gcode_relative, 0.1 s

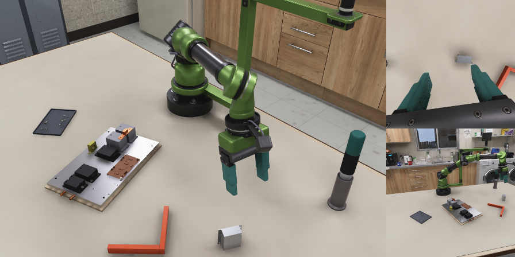R 303 528 187, 2 21 -98, 98 -21 -2, 71. Camera 781 890 757, -54 -60 -59, -74 67 0

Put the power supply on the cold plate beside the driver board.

G91 G1 X8.2 Y-2.2 Z-12.9 A-1.1 B0.0 C-3.6 S70.8
